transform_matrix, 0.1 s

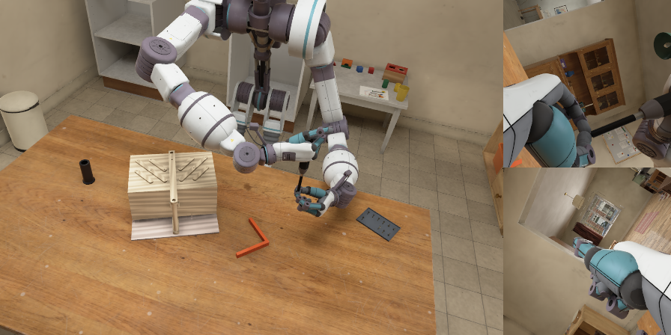R 543 348 439, -91 40 10, 41 91 7, 0, tips 86 116 98, 32 53 86, 7 45 71. L 625 315 228, 25 -92 31, -96 -27 -3, 0, tips 24 -51 133, 28 -65 136, 9 -55 83. Base. Camera 1587 381 1150, -74 -17 -65, -29 95 8
right matrix: 0.060 0.408 -0.911 0.543 -0.105 0.910 0.400 0.348 0.993 0.071 0.098 0.439; gripper: 0.000; thumb: 0.086 0.116 0.098; index: 0.032 0.053 0.086; middle: 0.007 0.045 0.071
left matrix: -0.109 -0.963 0.248 0.625 0.293 -0.270 -0.917 0.315 0.950 -0.028 0.311 0.228; gripper: 0.000; thumb: 0.024 -0.051 0.133; index: 0.028 -0.065 0.136; middle: 0.009 -0.055 0.083
base: 0.000 0.000 0.000

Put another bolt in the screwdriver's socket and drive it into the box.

right matrix: 0.058 0.408 -0.911 0.543 -0.106 0.910 0.401 0.348 0.993 0.073 0.096 0.441; thumb: 0.084 0.117 0.099; index: 0.032 0.054 0.082; middle: 0.007 0.049 0.068
left matrix: -0.109 -0.963 0.248 0.625 0.292 -0.270 -0.918 0.315 0.950 -0.027 0.310 0.228; thumb: 0.026 -0.053 0.133; index: 0.029 -0.061 0.134; middle: 0.009 -0.055 0.082
